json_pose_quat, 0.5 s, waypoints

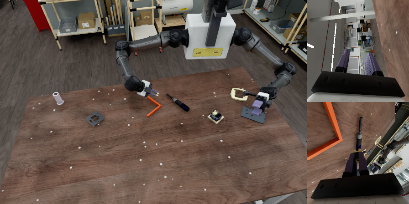R 397 -394 902, -18 73 -66, -67 40 62, 10. L 617 164 977, 73 -69 1, 20 20 -96, 42. Base. Camera 1288 -386 1824, -66 -1 -75, 1 100 -2
{"right": {"position": [0.397, -0.394, 0.902], "rotation": [0.071, -0.368, 0.834, 0.404], "gripper": 0.010}, "left": {"position": [0.617, 0.164, 0.977], "rotation": [0.373, -0.183, 0.679, -0.606], "gripper": 0.042}, "base": [0.000, 0.000, 0.000]}

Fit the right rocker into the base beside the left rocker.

{"right": {"position": [0.421, -0.265, 0.923], "rotation": [0.092, -0.287, 0.800, 0.518], "gripper": 0.000}, "left": {"position": [0.579, 0.131, 1.010], "rotation": [0.518, 0.078, 0.607, -0.598]}}
